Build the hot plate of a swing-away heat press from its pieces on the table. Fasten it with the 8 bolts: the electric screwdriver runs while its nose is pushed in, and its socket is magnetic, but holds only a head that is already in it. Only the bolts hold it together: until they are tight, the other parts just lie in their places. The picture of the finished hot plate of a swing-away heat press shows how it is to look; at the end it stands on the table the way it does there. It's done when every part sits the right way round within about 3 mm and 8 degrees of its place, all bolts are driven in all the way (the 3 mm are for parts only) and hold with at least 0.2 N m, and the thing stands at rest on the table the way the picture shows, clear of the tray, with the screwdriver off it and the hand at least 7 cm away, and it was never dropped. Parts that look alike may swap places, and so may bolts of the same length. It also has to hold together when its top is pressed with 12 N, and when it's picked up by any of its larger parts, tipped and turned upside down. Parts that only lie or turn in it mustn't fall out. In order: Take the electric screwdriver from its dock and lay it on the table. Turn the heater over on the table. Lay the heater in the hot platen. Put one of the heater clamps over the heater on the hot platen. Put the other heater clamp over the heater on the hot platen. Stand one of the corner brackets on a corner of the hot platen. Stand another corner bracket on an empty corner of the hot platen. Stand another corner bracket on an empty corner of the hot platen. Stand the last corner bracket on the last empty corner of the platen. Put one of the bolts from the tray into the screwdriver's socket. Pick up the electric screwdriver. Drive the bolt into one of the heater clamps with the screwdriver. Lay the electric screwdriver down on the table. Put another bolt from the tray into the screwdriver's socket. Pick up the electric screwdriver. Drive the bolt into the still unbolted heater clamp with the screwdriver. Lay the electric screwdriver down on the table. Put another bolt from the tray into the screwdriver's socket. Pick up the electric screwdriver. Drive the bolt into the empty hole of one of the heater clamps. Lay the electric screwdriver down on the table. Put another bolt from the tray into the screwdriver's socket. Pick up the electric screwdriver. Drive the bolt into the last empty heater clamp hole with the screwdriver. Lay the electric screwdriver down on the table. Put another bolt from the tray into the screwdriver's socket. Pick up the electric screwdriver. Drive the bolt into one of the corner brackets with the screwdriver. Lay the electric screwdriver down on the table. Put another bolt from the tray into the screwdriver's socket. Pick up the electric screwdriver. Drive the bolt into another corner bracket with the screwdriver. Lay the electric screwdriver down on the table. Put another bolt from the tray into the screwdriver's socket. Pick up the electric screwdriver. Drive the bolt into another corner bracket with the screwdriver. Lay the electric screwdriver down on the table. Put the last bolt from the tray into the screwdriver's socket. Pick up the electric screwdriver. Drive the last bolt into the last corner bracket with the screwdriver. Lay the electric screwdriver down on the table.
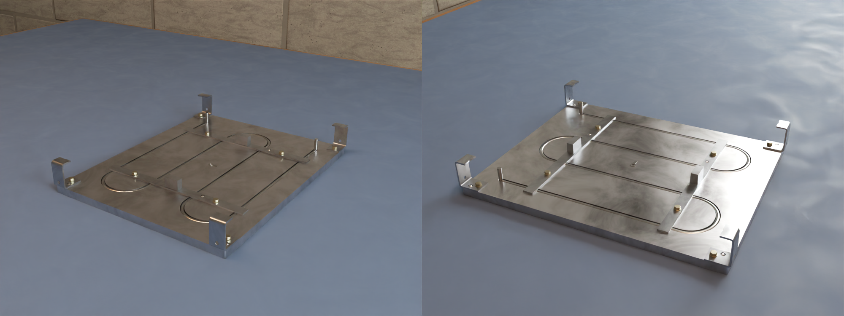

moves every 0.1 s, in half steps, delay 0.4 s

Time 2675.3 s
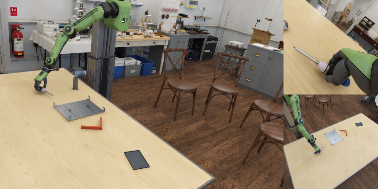C524 R338718701503600500443502418025t517528623i524569625m507568625r490543556e373611759

hold
R502500500500500500500i498488497
hold
hold
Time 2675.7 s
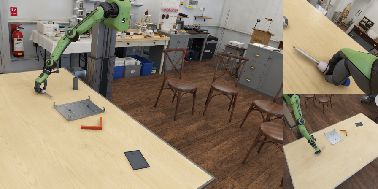C524 R337721701502600499443500418025t516528623i524568625m507568624r490543556e379617758

R500500500
R500502500t502523492i499489497m499489496
Rt501511497i499495499m500495498
Rt500499500i500501500m500501500
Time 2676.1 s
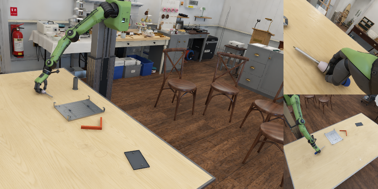C524 R338721701502600499443500418025t516529623i523569625m507568625r490543556e379617757

Rt500498500i500502500m500502500
Rt500497500i500503500m500503500
Rt500497500i500504500m500504500
Rt500497500
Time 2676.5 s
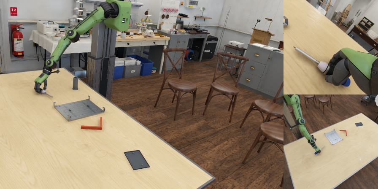C524 R338721701502600499443500418026t516528623i523569625m506569625r490543556e380618757

hold
Rt500497500i500501500m500501500
Rt500488500i500510500m500510500r500498505
Ri501508500m500509500r500497506
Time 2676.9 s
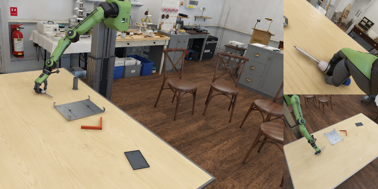C524 R338722701502600499443500418034t516524624i523573625m506573625r490543556e380618757

Rt499491500i501506500r500498507
Rr500500505
Rt499498500i500501500
Rt500499500r500500502
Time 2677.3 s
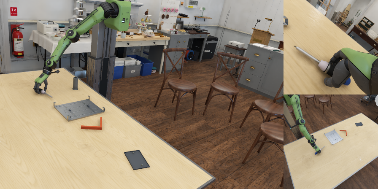C524 R338722701502600499443500418048t516517624i523580625m507579625r490541559e380618757

Rt500499500
Rt500499500
Rt500500501
hold
hold
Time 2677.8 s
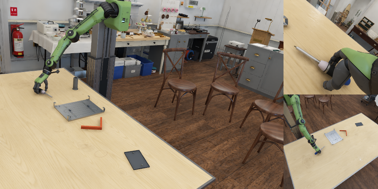C524 R337722701502600499443500418057t515511624i524583625m507583625r490540565e380618757

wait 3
R500490498
R500476498502500500500
R500460500504500501500
R500450502504502499500
R500452502
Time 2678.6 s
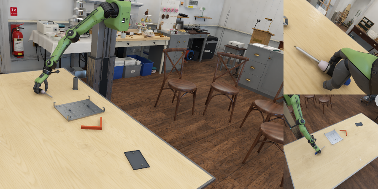C524 R337722701502600499443500418058t515511625i524583625m507583625r490540566e380618757

R502464502504500499500
R502478502
hold
hold
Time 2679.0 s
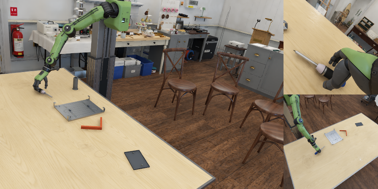C524 R337714701502600501442502418058t515511625i524583625m507583625r490540566e371608758

hold
hold
hold
hold
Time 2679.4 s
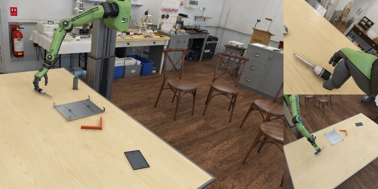C524 R338709701503600502442503418058t515511625i524583625m507583625r490540566e367600757

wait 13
R500498498500502502500
R499498494497504506500
R499498492
hold
hold
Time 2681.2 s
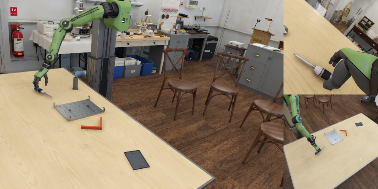C524 R337709702503600502442503418058t515511625i524583625m507583625r490540566e367600757

hold
hold
hold
hold
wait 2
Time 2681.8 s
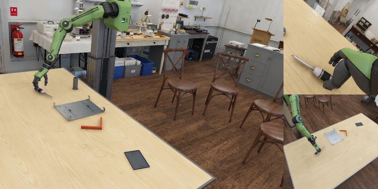C524 R337709700500600501441501419058t515511625i524583625m507583625r490540566e367601757

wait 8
R500502500
R500510500
R500520500498500502500
R500532500
R500540500498500502500
R500538500
R502532498
R502524500500500502500
